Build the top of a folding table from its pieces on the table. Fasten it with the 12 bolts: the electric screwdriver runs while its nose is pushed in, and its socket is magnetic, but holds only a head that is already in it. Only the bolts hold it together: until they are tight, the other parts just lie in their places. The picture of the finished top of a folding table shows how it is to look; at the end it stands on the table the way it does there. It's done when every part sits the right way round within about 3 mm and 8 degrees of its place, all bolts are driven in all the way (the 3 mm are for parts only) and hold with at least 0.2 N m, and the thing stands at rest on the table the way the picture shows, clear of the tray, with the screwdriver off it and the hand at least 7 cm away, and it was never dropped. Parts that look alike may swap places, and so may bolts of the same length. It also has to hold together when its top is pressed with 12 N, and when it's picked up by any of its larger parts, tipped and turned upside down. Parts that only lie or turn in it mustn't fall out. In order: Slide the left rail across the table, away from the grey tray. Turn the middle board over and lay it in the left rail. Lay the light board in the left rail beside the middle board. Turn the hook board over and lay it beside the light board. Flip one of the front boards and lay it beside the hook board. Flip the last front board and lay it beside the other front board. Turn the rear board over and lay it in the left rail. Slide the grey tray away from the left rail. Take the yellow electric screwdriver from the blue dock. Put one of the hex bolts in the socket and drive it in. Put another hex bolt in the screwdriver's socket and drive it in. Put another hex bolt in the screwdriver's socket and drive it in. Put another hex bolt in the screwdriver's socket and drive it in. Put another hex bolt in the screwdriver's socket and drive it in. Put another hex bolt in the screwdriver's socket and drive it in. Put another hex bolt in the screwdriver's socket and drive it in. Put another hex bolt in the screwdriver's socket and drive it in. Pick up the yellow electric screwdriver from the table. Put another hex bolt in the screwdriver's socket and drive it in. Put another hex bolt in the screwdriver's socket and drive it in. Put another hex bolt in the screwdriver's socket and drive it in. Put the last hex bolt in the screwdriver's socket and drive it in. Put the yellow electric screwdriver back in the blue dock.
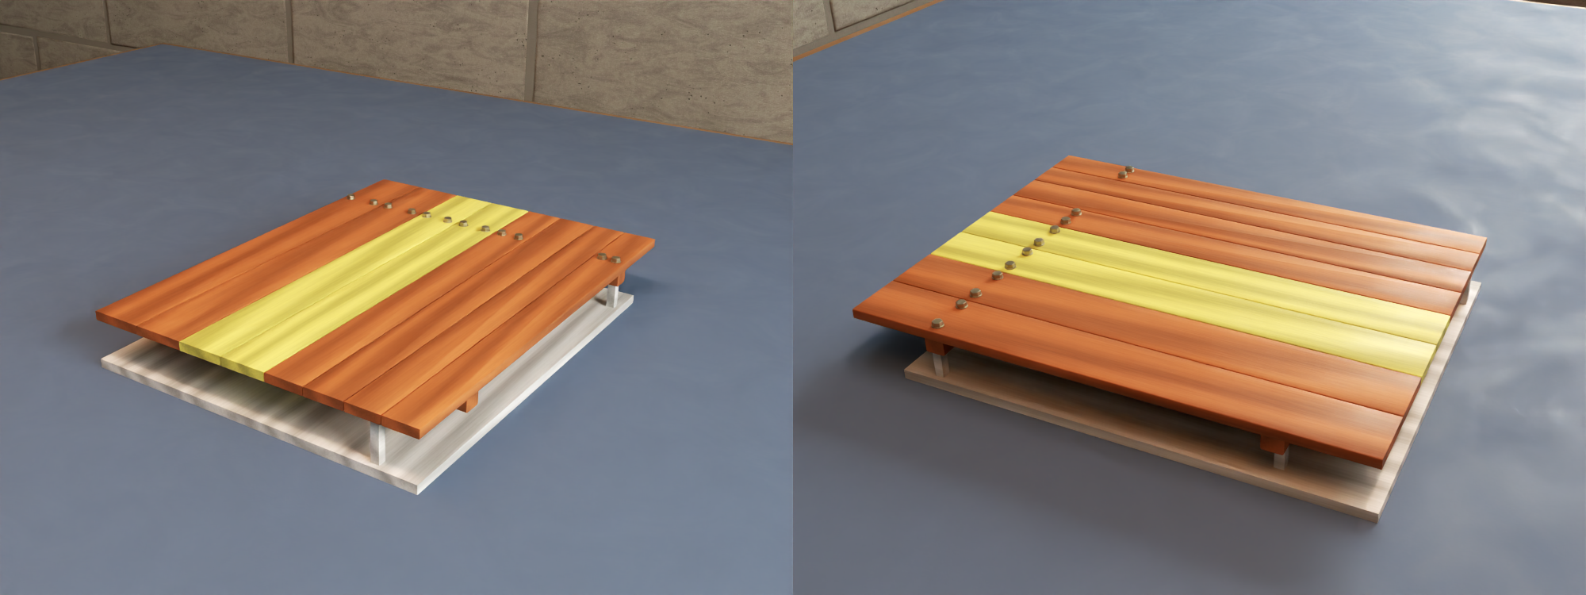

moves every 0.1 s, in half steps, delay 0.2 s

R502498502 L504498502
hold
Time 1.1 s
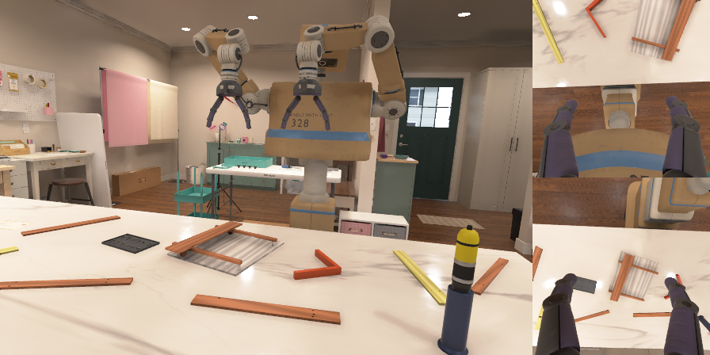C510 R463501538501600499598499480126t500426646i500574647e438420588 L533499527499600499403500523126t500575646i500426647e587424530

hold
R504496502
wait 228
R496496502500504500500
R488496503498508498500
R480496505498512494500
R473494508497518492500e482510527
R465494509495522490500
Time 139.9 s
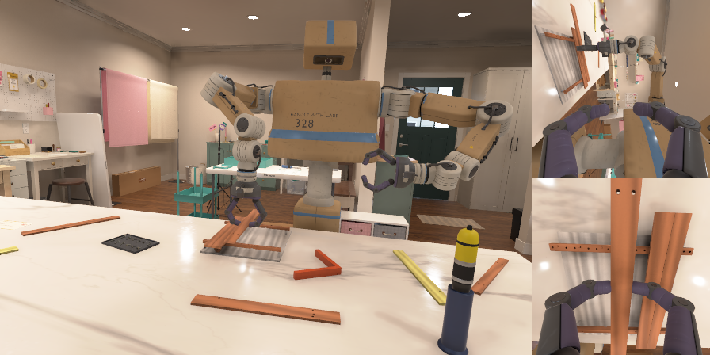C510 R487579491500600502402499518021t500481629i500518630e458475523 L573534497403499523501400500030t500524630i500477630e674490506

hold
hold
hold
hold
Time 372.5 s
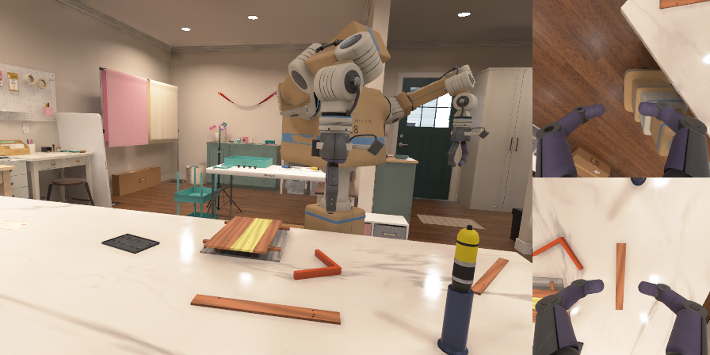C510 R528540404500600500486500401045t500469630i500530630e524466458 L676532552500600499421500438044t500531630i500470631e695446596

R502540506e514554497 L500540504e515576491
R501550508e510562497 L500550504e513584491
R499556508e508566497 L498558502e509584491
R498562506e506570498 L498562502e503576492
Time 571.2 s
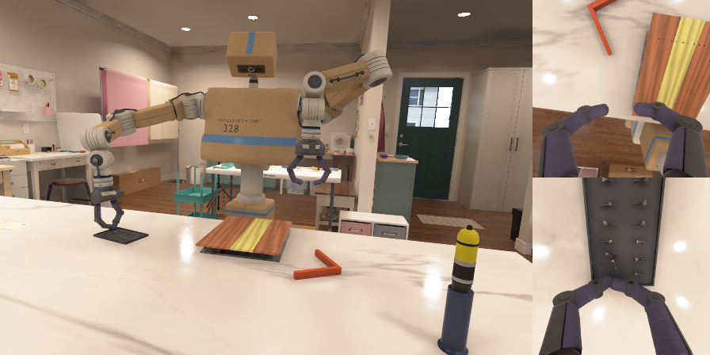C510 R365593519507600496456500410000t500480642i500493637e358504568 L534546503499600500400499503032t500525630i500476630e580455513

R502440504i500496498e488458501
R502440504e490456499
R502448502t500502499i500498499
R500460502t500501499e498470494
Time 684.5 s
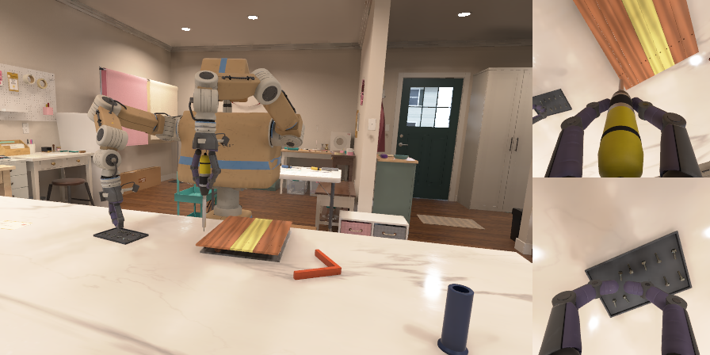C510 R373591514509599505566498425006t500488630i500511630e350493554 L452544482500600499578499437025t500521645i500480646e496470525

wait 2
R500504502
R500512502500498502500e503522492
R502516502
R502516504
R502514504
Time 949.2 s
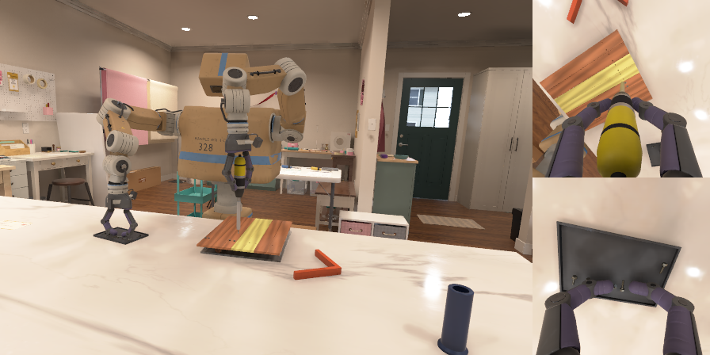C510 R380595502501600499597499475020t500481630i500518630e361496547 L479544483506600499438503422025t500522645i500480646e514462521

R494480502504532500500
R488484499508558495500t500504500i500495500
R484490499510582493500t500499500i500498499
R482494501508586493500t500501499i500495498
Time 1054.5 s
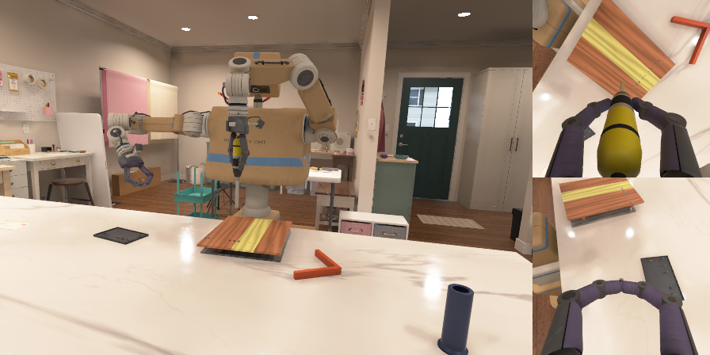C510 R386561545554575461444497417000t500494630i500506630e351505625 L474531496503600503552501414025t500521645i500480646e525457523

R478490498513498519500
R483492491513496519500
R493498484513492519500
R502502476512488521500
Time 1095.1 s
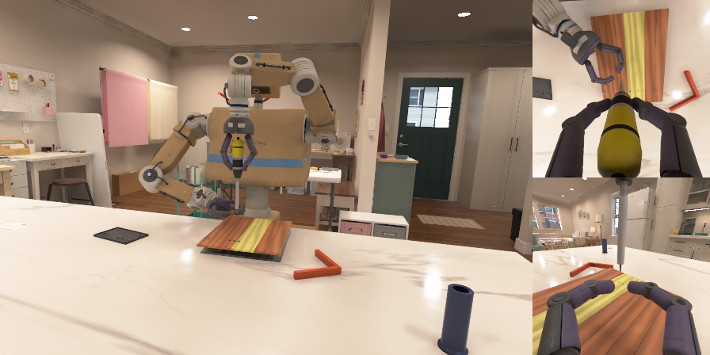C510 R476574501551503414414497449016t500483630i500516630e387558570 L475532493500600504597501477025t500521645i500480646e526462520

hold
hold
hold
hold
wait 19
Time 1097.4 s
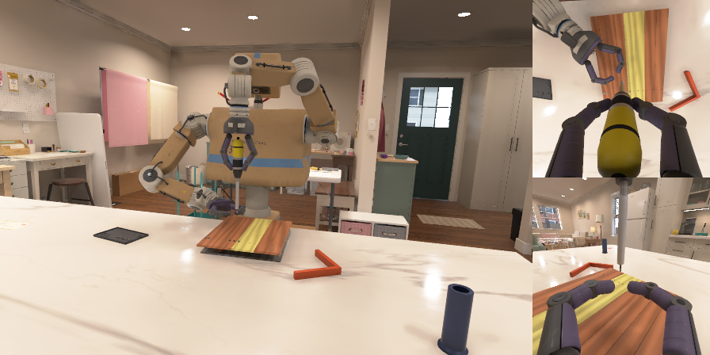C510 R476574501551503414414497449016t500483630i500516630e387558570 L475532493500600504597501477025t500521645i500480646e526462520

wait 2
R496496502498498504500t500501500i500499500 L504498500500502500500e500498502
R486498503495494512500t500503499i500496498 L506502494500506500500
R470500502488486525500t500503499i500495498e451456488 L511508485500514500500e502500500
R452502502479476542500t500503499 L514516473500522500500
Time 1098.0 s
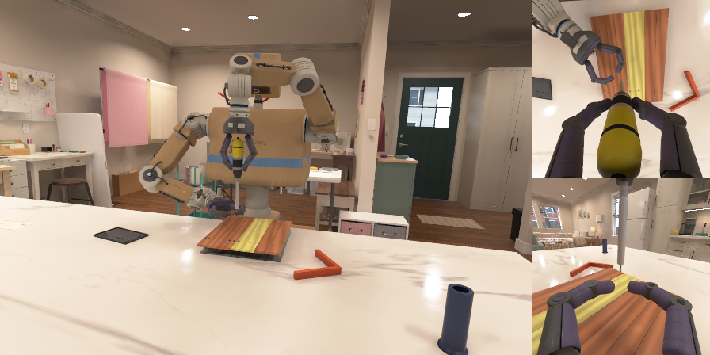C510 R475574501551503414414496449015t500484630i500516630e387557570 L475532493500600504597501477025t500521645i500480646e526461520

R434500503470466556500i500497499 L519522462500530500500
R418502504465458569500t500502500 L523530456498536502500
R408502505464452577500t500502500i500498500e416368506 L523530456498536502500
R404500505466450581500t500502500i500498500 L523526458498532500500
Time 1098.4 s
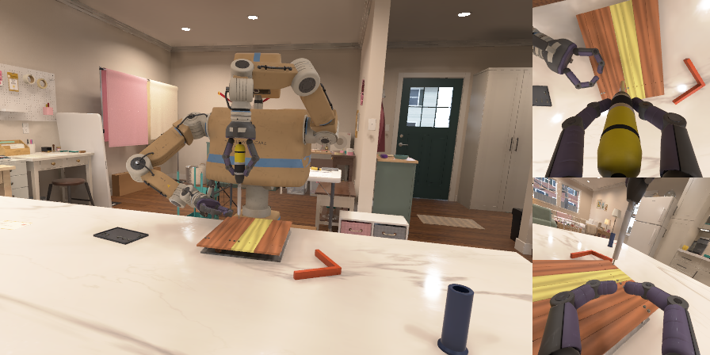C510 R467575501561506421425471441008t500487629i500511629e373544568 L477535489501600504594501465025t500521645i500480646e526462519

R400500505468450581500t500502500i500498500e450384524 L518520467498526500500
R400500505472450578500t500502500i500498500 L512510479498518500500
R398500506476448580500t500499501i500502502e479412516 L509504489498510500500
R398500506480448580500 L506502498
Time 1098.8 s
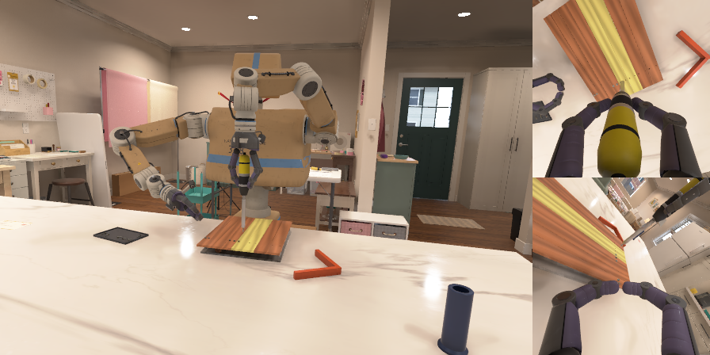C510 R443576501576529442484422439003t500489629i500509628e358519572 L481542479502600504581501441025t500521645i500480646e527466516

R398500508488450575500e501430492 L504498500500502500500
R398500506493454573500 L504496502e494504502
R394502506499454570500e520442468
R398498504503458566500
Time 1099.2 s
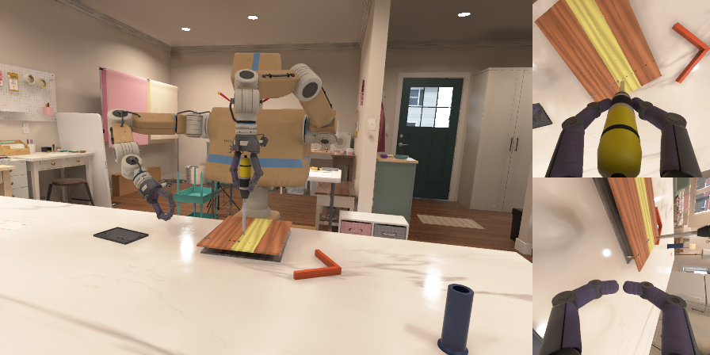C510 R420577502568563462548423458005t500489630i500510630e355502575 L481544477502600503578500437025t500521645i500480646e526467516

R400504507511464561500e532464451
R400500505514468557500
R400510507520474551500e543484437
R406522505523480544500
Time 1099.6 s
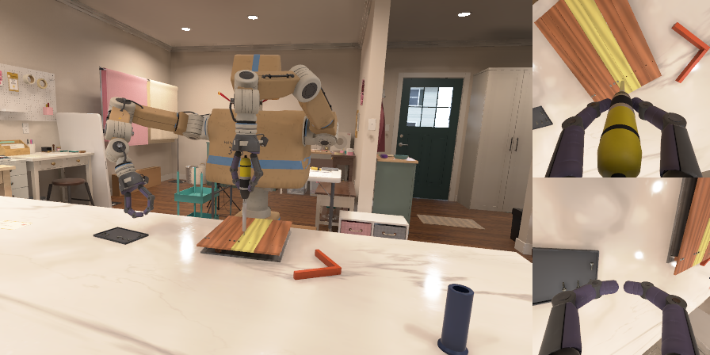C510 R400578502545586477584450477006t500488630i500511630e359492569 L481544477502600503578501437025t500521645i500480646e526467516

R420532504525484536500e555520428
R434540503524490530500
R454540503520494523500
R472534502513496515500
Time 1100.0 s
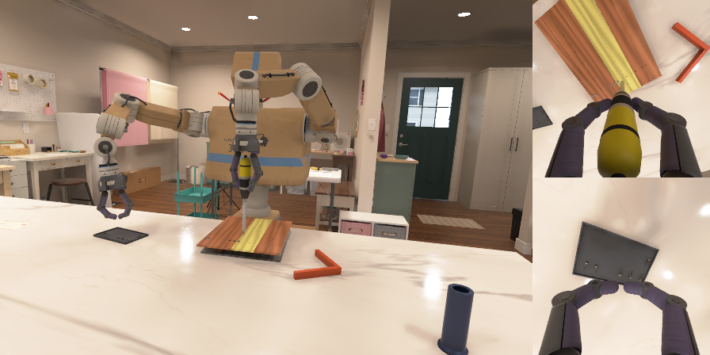C510 R376582503514599498599486490006t500488630i500511630e368491557 L481544477502600503578501437025t500521645i500480646e527466515

R486526503507498510500
R498514502
R502504502
hold
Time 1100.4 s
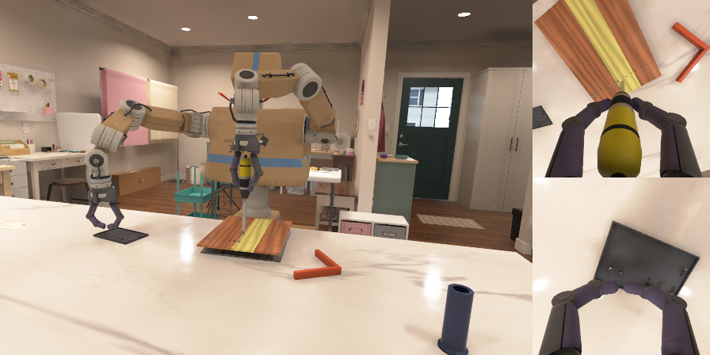C510 R369590504503600509600498492006t500488630i500511630e376496548 L481544477502600503578500437025t500521645i500480646e527466516

hold
hold
hold
hold
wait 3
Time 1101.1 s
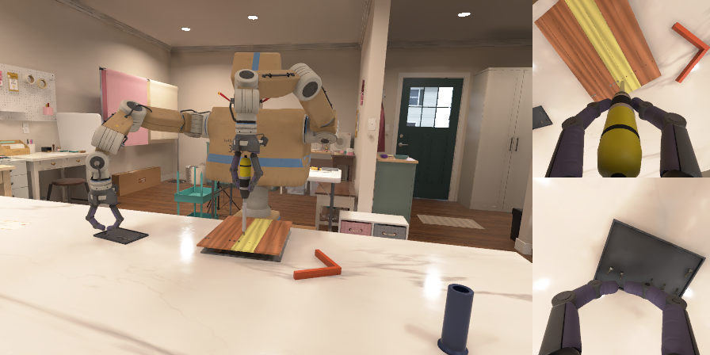C510 R368591503502600509600499492006t500488630i500511630e376497548 L481544477502600503578500437025t500521645i500480646e527466516

hold
hold
hold
hold
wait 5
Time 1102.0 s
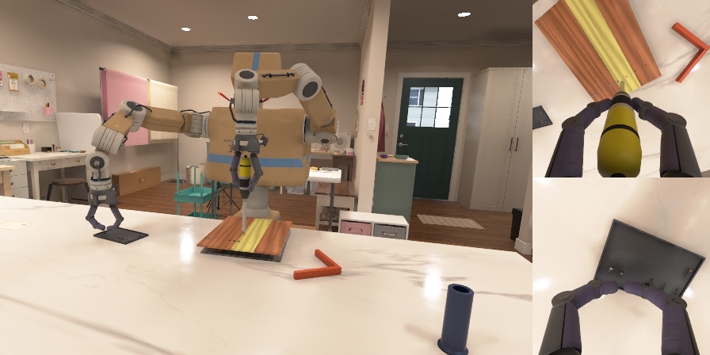C510 R368591503502600509600499492006t500488630i500511630e376497548 L481544477502600503578500437025t500521645i500480646e527466516

hold
hold
hold
hold
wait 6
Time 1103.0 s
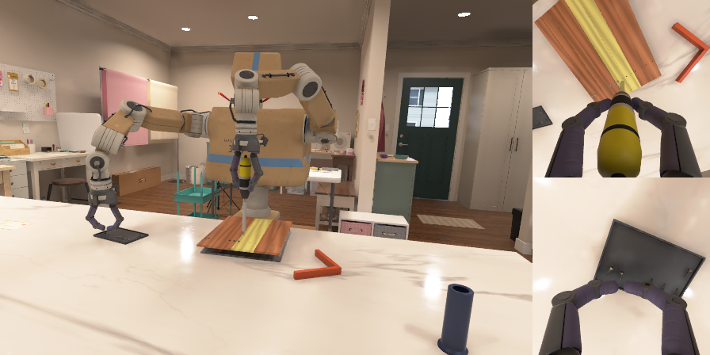C510 R368591503502600509600499492006t500488630i500511630e376497548 L481544477502600503578500437025t500521645i500480646e527466516

hold
hold
hold
hold
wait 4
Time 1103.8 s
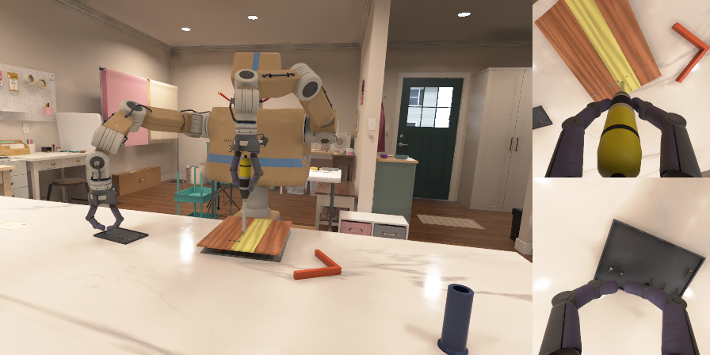C510 R368591503502600509600499492006t500488630i500511630e376497548 L481544477502600503578500437025t500521645i500480646e527466516

hold
hold
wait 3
R502502504500498500500
R502510504500496500500
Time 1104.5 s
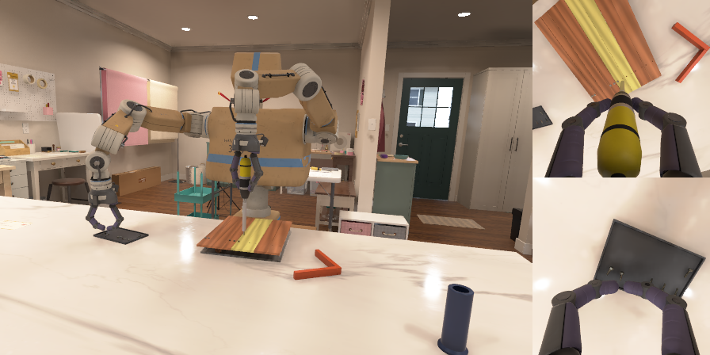C510 R368591503502600509600499492006t500488630i500511630e376497548 L481544477502600503578500437025t500521645i500480646e527466516

R502514502500496500500e509526489
R502516502
R502514504
R502510504
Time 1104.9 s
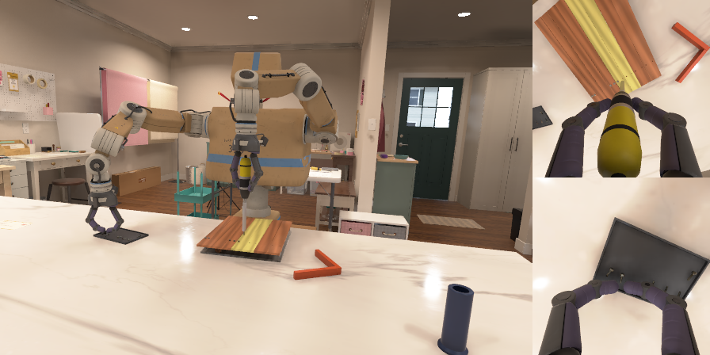C510 R368593504502600509600499494006t500488630i500511630e376499547 L481544477502600503578500437025t500521645i500480646e527466516

R502504504
hold
Rt500500501
Rt500501501i500499501
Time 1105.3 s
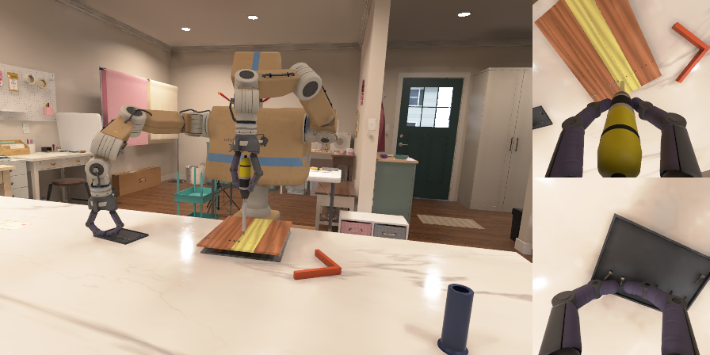C510 R368596503502600509600499494005t500488629i500511630e377501547 L481544477502600503578501437025t500521645i500480646e527466515

R502500504t500501500i500498499
R504502504t500503498i500495497
R504504504t500505498i500492496
Ri500494497
R502502504
Ri500495498
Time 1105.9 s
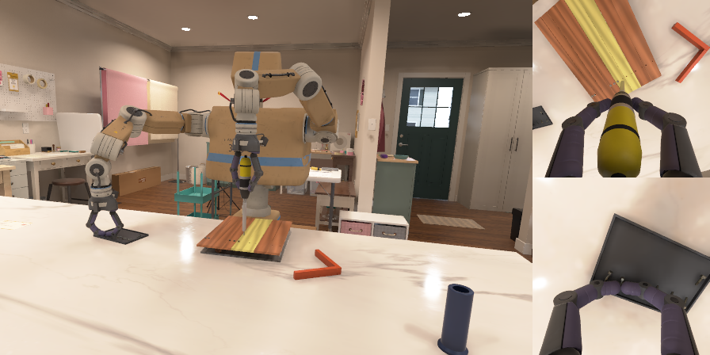C510 R368597504502600509600499494000t500492628i500507628e377502547 L481544477502600503578500437025t500521645i500480646e527466515

hold
hold
hold
hold
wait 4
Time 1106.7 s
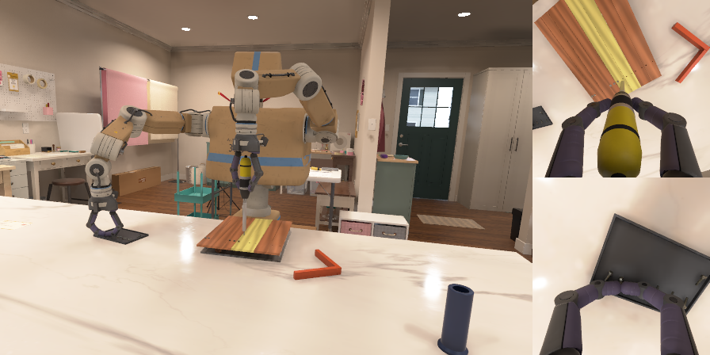C510 R368597504502600509600499494000t500492628i500507628e377502547 L482544477502600503578500437025t500521645i500480646e526466515

hold
R504498504t500502500i500496499
R504494504t500501500i500497499
R502490502
R502484502
R502484504t500502500
R502486504
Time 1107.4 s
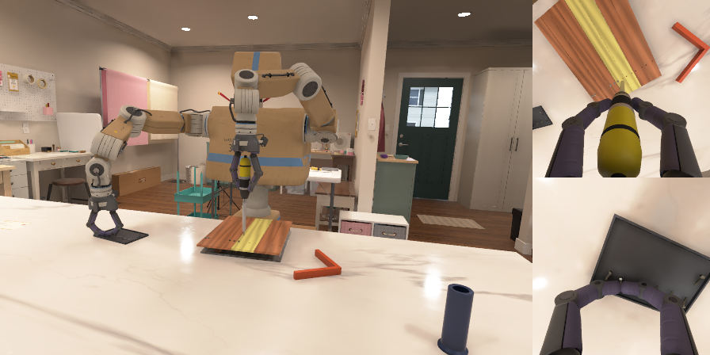C510 R368596503502600509600499494000t500492628i500506629e377501547 L481544477502600503578500437025t500521645i500480646e527466515

hold
Ri500496498
hold
hold
